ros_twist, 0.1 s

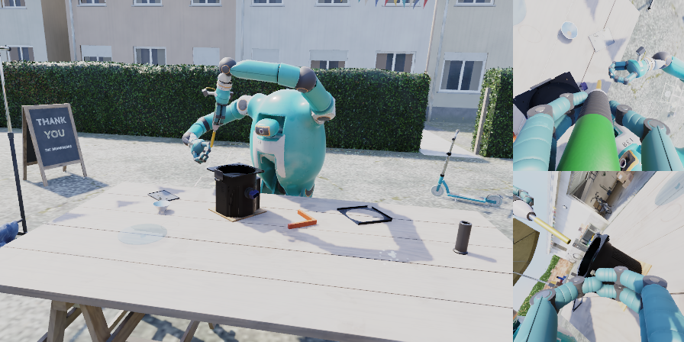R 399 -154 213, 33 93 -18, 48 -33 -81, 0, tips 0 -4 128, 12 5 129, -12 5 130. L 448 -33 400, -13 -38 -92, -58 -72 38, 26, tips 0 21 144, 12 -23 146, -12 -22 146. Base. Camera 1515 1065 587, -75 -61 -26, -64 77 3

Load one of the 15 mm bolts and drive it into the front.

right_twist: {linear: {x: 0.000, y: 0.000, z: 0.000}, angular: {x: 0.00, y: 0.00, z: 0.00}}
right_gripper: {position: 0.000}
right_thumb: {thumb_x: 0.000, thumb_y: 0.000, thumb_z: 0.000}
right_index: {index_x: 0.000, index_y: 0.000, index_z: 0.000}
right_middle: {middle_x: 0.000, middle_y: 0.000, middle_z: 0.000}
left_twist: {linear: {x: 0.000, y: 0.000, z: 0.000}, angular: {x: 0.00, y: 0.00, z: 0.00}}
left_gripper: {position: 0.011}
left_thumb: {thumb_x: 0.000, thumb_y: 0.000, thumb_z: 0.000}
left_index: {index_x: 0.000, index_y: 0.000, index_z: 0.000}
left_middle: {middle_x: 0.000, middle_y: 0.000, middle_z: 0.000}
cmd_vel: {linear: {x: 0.000, y: 0.000}, angular: {z: 0.00}}
